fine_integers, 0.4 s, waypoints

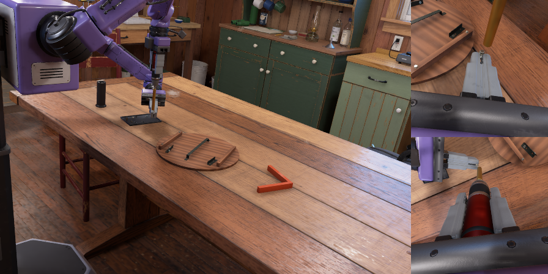R 471 -57 267, 0 0 -100, -13 -99 0, 31. L 485 -43 88, -48 -80 -35, -86 51 0, 2. Base. Camera -372 -1288 639, 62 68 -38, 76 -63 12
47143,-5726,26741,31331,-2063,-54,3096,48476,-4257,8764,9800,-17313,6818,192,0,0,0

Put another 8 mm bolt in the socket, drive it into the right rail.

47120,-5724,26847,31331,-2065,-41,0,47914,-4475,8940,9774,-17339,6844,368,1,0,-1
